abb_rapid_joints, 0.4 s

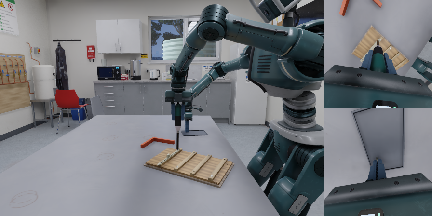R joints 69 66 -105 96 -104 58 -155, 399 -376 16, 1 0 -100, -17 99 0, 2. L joints 108 1 -124 84 -66 60 -19, 453 -26 182, 1 0 -100, -100 0 -1, 30. Torso joints 429. Base. Camera 451 899 404, 8 -98 -19, -100 -8 -1
T_ROB_R: MoveAbsJ [69.3,66.2,-104.9,96.0,-103.7,57.5,-154.8], vmax, fine, tool0;
T_ROB_R: g_MoveTo 1.5;
T_ROB_L: MoveAbsJ [108.4,1.1,-124.0,84.3,-65.5,60.0,-18.8], vmax, fine, tool0;
T_ROB_L: g_MoveTo 30.2;
Set_torso [428.7];
Set_base [0.0,0.0,0.0];

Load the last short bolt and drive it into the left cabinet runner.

T_ROB_R: MoveAbsJ [69.3,66.1,-104.9,95.9,-103.6,57.5,-154.9], vmax, fine, tool0;
T_ROB_R: g_MoveTo 0.1;
T_ROB_L: MoveAbsJ [107.6,1.0,-124.4,84.1,-65.8,59.4,-18.7], vmax, fine, tool0;
T_ROB_L: g_MoveTo 0.0;
Set_base [0.1,0.1,0.0];
